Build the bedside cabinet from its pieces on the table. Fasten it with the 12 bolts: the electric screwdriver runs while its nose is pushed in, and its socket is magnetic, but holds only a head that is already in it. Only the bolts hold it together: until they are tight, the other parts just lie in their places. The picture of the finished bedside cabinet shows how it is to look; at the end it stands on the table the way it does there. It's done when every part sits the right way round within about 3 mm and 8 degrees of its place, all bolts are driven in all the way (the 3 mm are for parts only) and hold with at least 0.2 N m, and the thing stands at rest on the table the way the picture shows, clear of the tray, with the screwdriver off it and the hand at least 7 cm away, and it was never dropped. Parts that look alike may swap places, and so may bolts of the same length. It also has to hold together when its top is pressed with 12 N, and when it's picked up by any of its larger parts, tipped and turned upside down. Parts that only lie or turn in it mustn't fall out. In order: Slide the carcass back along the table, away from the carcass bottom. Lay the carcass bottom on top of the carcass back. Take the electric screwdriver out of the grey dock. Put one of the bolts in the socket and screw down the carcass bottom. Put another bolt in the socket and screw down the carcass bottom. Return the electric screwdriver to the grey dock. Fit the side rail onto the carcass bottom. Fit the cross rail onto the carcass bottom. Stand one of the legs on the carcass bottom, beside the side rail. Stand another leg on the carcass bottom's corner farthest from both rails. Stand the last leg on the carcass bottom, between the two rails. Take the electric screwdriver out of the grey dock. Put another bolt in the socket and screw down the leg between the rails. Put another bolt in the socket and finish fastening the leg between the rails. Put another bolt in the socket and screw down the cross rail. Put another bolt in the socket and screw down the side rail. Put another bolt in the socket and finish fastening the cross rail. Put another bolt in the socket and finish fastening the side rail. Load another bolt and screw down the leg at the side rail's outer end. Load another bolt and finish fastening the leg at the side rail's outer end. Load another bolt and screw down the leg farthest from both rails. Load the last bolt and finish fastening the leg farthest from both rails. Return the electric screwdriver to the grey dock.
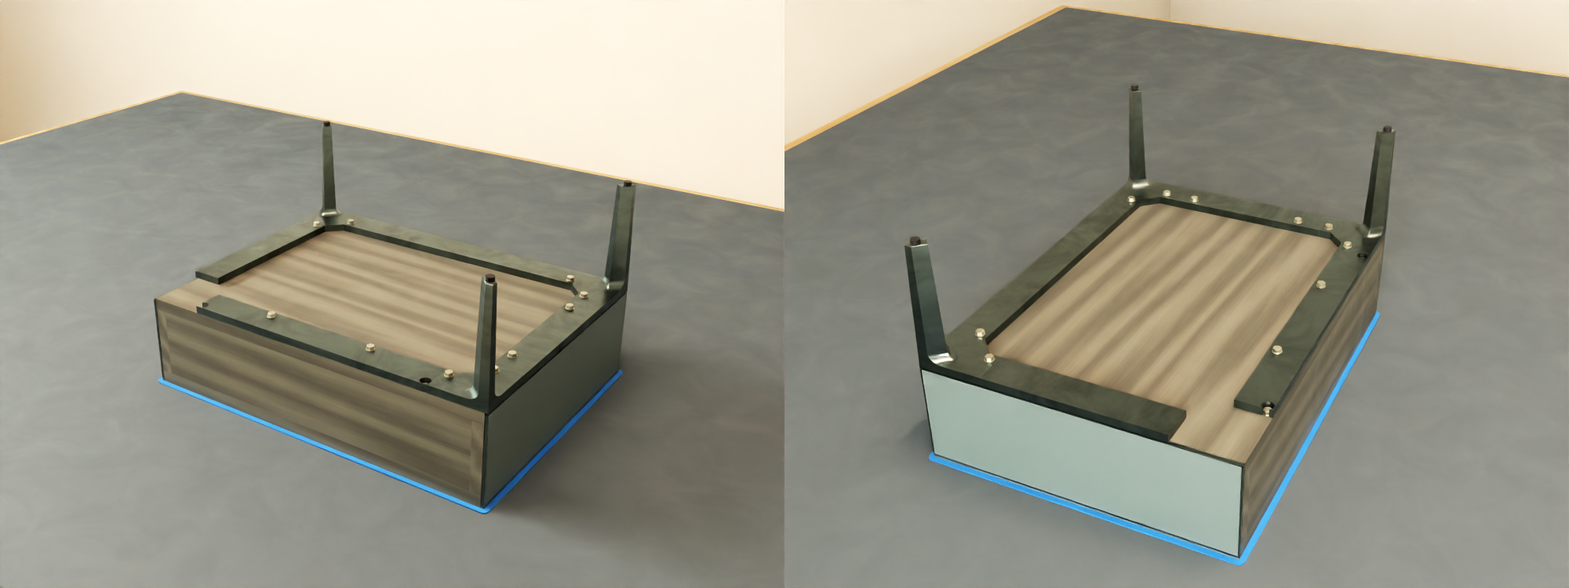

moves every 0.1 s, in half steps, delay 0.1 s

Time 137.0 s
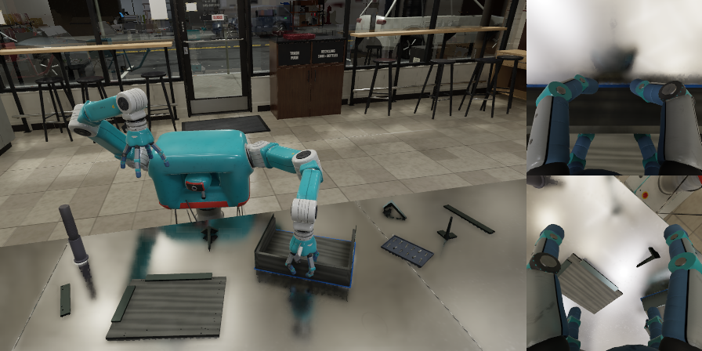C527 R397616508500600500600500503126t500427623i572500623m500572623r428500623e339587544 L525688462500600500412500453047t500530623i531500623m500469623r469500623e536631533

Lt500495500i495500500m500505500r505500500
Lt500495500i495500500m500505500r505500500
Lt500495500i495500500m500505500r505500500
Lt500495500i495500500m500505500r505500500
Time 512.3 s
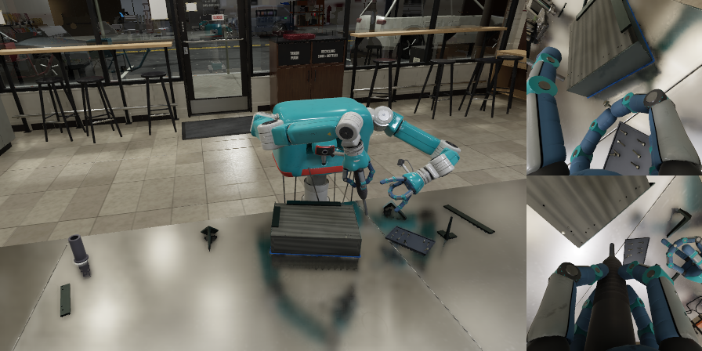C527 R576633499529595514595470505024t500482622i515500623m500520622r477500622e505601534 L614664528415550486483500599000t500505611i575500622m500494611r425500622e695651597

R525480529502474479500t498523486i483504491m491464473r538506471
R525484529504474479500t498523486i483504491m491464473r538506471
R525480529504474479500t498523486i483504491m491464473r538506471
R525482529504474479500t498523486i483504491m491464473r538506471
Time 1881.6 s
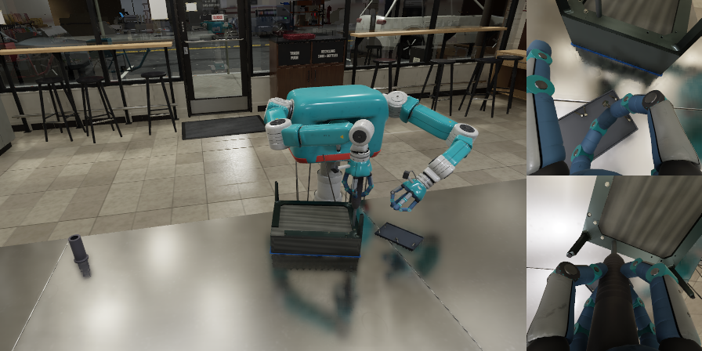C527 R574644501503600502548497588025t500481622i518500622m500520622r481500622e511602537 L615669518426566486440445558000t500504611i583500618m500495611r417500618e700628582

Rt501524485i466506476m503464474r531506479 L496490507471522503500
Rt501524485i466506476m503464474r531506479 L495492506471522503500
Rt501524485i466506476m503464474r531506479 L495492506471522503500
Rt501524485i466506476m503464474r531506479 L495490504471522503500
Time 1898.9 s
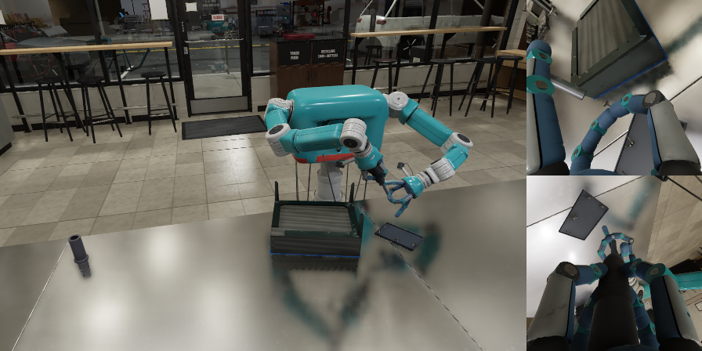C527 R591629507551578535560438551025t500481622i518500622m500519622r481500622e513608537 L611664522414550487485500599000t500504611i583500618m500495611r417500618e699639587

Ri466506476m502463472r533506477 L496480498509502500500
Ri466506476m502463472r533506477 L495482497509502500500
Ri466506476m502463472r533506477 L495484497506502501500
Ri466506476m502463472r533506477 L495488497506504501500
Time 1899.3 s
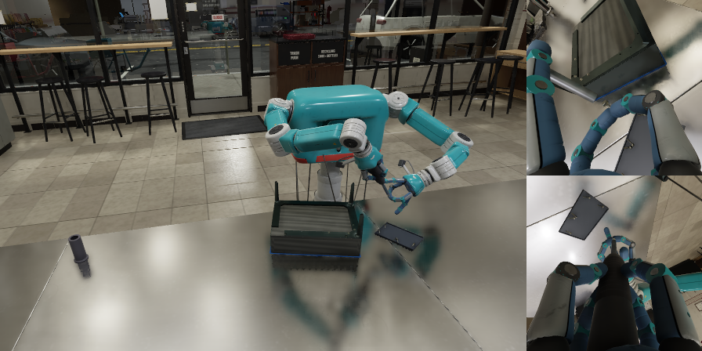C527 R591629507551578535560438551025t500481622i518500622m500519622r481500622e513608537 L610661521414550492487493599000t500504611i583500618m500495611r417500618e698637584

Ri466506476m502463472r533506477 L496492500
Ri466506476m502463472r533506477 L496494503502500501500t500496497m500506495
Ri466506476m502463472r533506477 L498494504t500495497i498500501m500507495r502500501
Ri466506476m502463472r533506477 L499494502t500496497i497500501m500505496r503500502
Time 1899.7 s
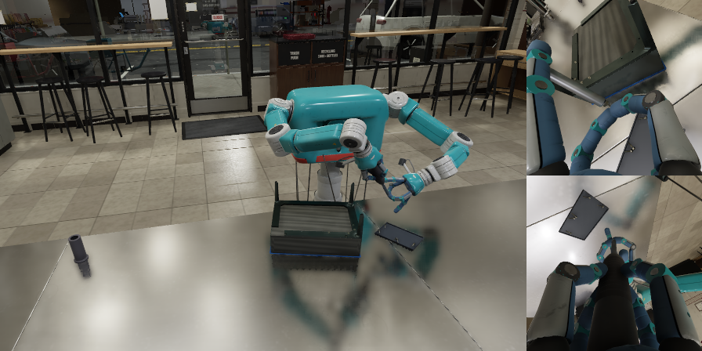C527 R591629507551578535560438551025t500481622i518500622m500519622r481500622e513608537 L609660520413550494488490599000t500504611i583500618m500495611r417500618e697636583

Ri466506476m502463472r533506477 L498494499i498500501r501500501
R499496502i466506476m502463472r533506477 L498494499500498500500i501500500
Ri466506476m502463472r533506477 L497494501497494496500i502500499r498500499
Ri466506476m502463472r533506477 L498496504494488495500
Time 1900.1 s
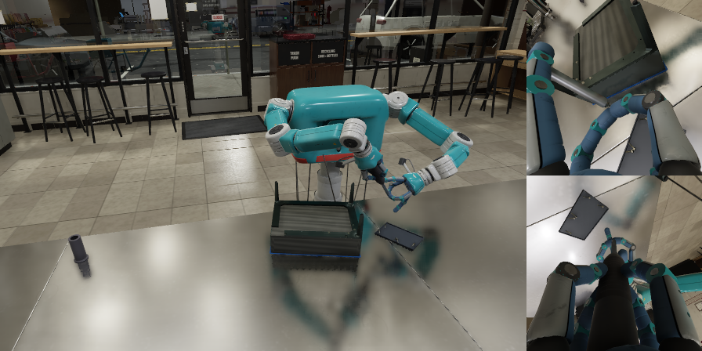C527 R591629507551578535560438551025t500481622i518500622m500519622r481500622e513608537 L609659520414550493486490599000t500504611i582500619m500495611r419500619e697636583

Ri466506476m502463472r533506477 L501496503492484494500
Ri466506476m502463472r533506477 L503496504494486495500i501500499
Ri466506476m502463472r533506477 L501496503499494497500
Ri466506476m502463472r533506477 L502498501506502501500
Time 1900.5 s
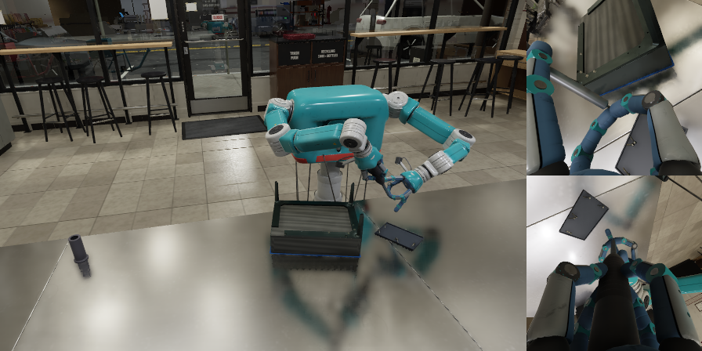C527 R591629507551578535560438551025t500481622i518500622m500519622r481500622e513608537 L609659520417553483477495597000t500504611i582500618m500495611r417500618e700634584

Ri466506476m502463472r533506477 L499498502508504502500
Ri466506476m502463472r533506477 L499496502505504503500
Ri466506476m502463472r533506477
Ri466506476m502463472r533506477
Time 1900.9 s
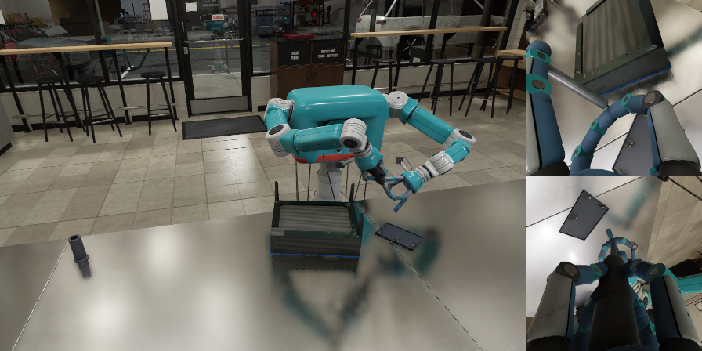C527 R591629507552578535560438551025t500481622i518500622m500519622r481500622e513608537 L609659520416552487479490597000t500503611i583500618m500495611r417500618e699634584

Ri466506476m502463472r533506477
Ri466506476m502463472r533506477
Ri466506476m502463472r533506477
Ri466506476m502463472r533506477
Ri466506476m502463472r533506477
Ri466506476m502463472r533506477
Ri466506476m502463472r533506477
Ri466506476m502463472r533506477
Ri466506476m502463472r533506477
Ri466506476m502463472r533506477
Ri466506476m502463472r533506477
Ri466506476m502463472r533506477
Ri466506476m502463472r533506477
Ri466506476m502463472r533506477
Ri466506476m502463472r533506477
Ri466506476m502463472r533506477
Ri466506476m502463472r533506477
Ri466506476m502463472r533506477
Ri466506476m502463472r533506477
Ri466506476m502463472r533506477
Ri466506476m502463472r533506477 Lm500506496
Ri466506476m502463472r533506477
Ri466506476m502463472r533506477
Ri466506476m502463472r533506477
Ri466506476m502463472r533506477
Ri466506476m502463472r533506477
Ri466506476m502463472r533506477
Ri466506476m502463472r533506477
Ri466506476m502463472r533506477
Ri466506476m502463472r533506477
Ri466506476m502463472r533506477
Ri466506476m502463472r533506477
Ri466506476m502463472r533506477 L499498502t500497498m500505497
Ri466506476m502463472r533506477 Lt500499499m500502499
Ri466506476m502463472r533506477 Lt500501500m500499500
Ri466506476m502463472r533506477 Lt500502500m500498500
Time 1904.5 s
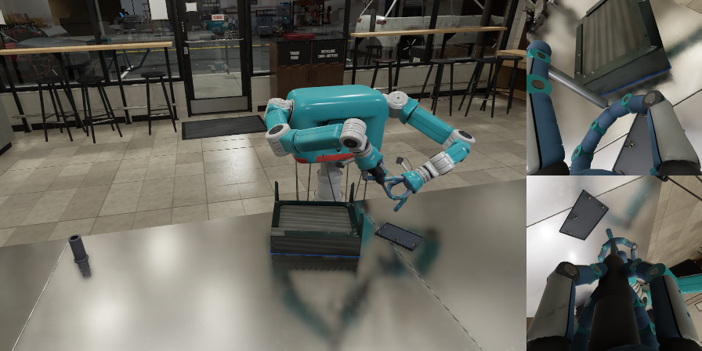C527 R591629507551578535560438551025t500481622i518500622m500519622r481500622e513608537 L609659520416552487479490597000t500504611i583500618m500495611r417500618e699634584

Ri466506476m502463472r533506477 Lt500504500m500496500
Ri466506476m502463472r533506477 Lt500505500m500495500
Ri466506476m502463472r533506477 Lt500508500i505500497m500493500r494500496
Ri466506476m502463472r533506477 Lm500494500r490500493
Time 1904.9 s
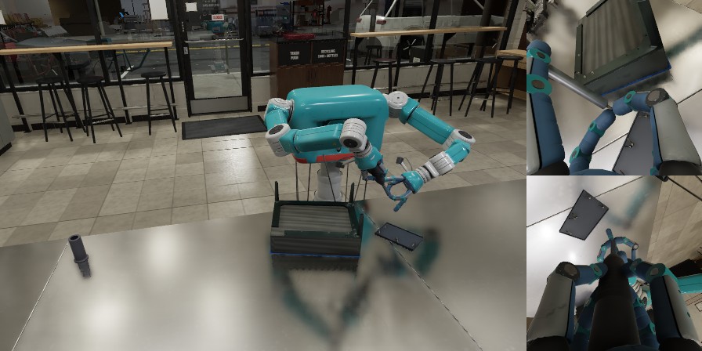C527 R591629507551578535560438551025t500481622i518500622m500519622r481500622e513608537 L609659520416552487479490597006t500509611i583500618m500490611r417500618e699634584

Ri466506476m502463472r533506477 Li511500493r489500493
Ri466506476m502463472r533506477 Li511500492r492500494
Ri466506476m502464473r533506477 Li513500490r495500496
Ri466506476m502464473r533506477 L499494502497502501500i514500487r498500498
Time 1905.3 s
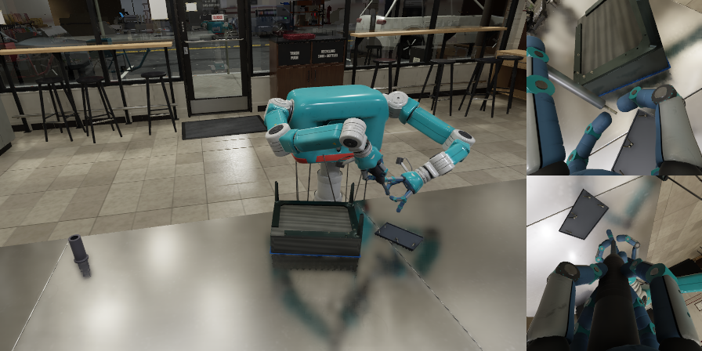C527 R591629507552578535559438551025t500481622i518500622m500520622r481500622e513608537 L609660520416553488479490597014t500513611i588500615m500486611r406500611e699635584

Ri466506476m502464473r533506477 L500494500495504502500i516500485r497500497
Ri466506476m502463472r533506477 L500498500493504501500i509500491
Ri466506476m502463472r533506477 L501498503493504501500i501500499r497500497
R497492501i466506476m502463472r533506477 L503498504i496500504
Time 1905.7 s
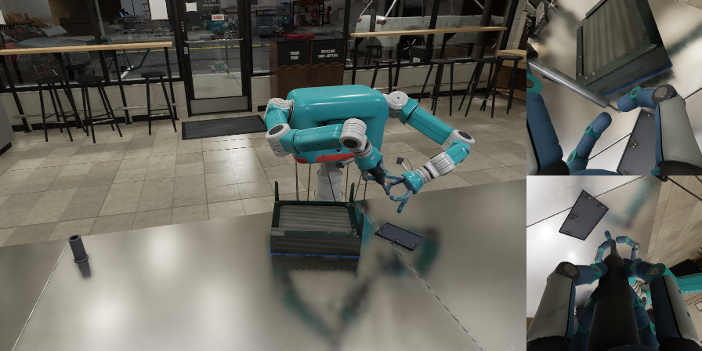C527 R591629507551578535560438551025t500481622i518500622m500519622r481500622e513608537 L609659520415551487482495598014t500513611i601500604m500486611r406500611e699635584

R498490499i466506476m502463472r533506477 L503502504i495500505
R496488498i466506476m502463472r533506477 L503504504
R495488497i466506476m502463472r533506477 L503504506
R492484498i466506476m502463472r533506477 L503506506
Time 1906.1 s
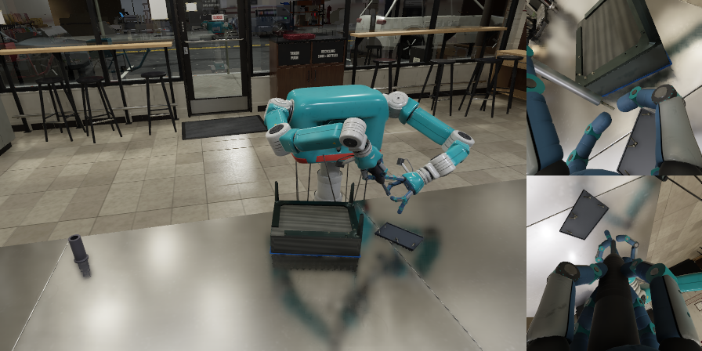C527 R590628507551578535560438551025t500481622i518500622m500519622r481500622e513607537 L610660520415551488483495598014t500513611i597500608m500486611r406500610e699636585

R490482497i466506476m502463472r533506477 L505508507
R488480496i466506476m502463472r533506477 L507510508500498500500
R485480494499500502500i466506476m502463472r533506477 L507512508505496498500
R466484491496502507500i466506476m502463472r533506477 L503512506520484497500
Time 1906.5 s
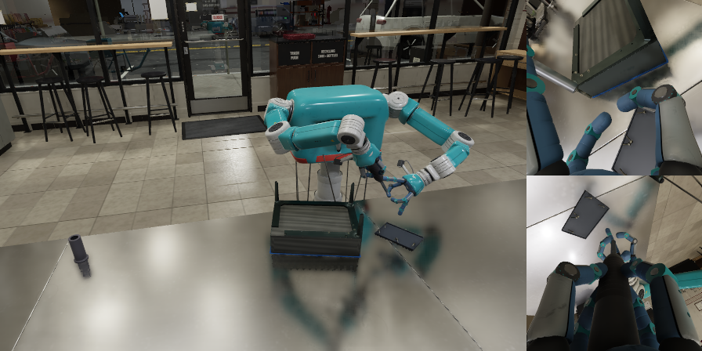C527 R588625505551579535560438551025t500481622i518500622m500519622r481500622e513605537 L611663521415551487482495598014t500513611i596500608m500486611r406500610e700637586

R443494488493504514500i466506476m502463472r533506477 L503510504537470494500e510472494
R423502487488506519500i466506476m502463472r533506477 L501506503547464493500
R413506489486508522500i466506476m502463472r533506477 L501506503550460490500
R409508489487508525500i466506476m502463472r533506477e439486509 L501508503550458490500
